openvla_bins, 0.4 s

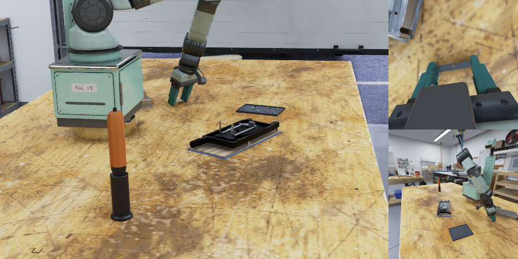R -58 -108 2190, -26 82 51, 65 -24 72, 59. Camera 570, -2 -95 -30

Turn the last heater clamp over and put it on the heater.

128 123 127 127 128 127 152
